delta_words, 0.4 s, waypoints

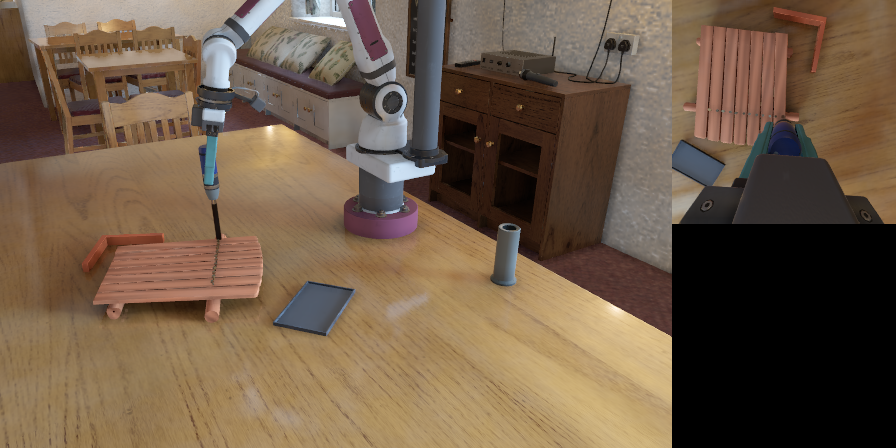R -256 377 1090, -17 99 -3, -14 0 99, 30. Camera 550, -1 41 91, 100 1 0

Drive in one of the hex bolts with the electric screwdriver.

R right 1 up 4 tipaway 0 close 10
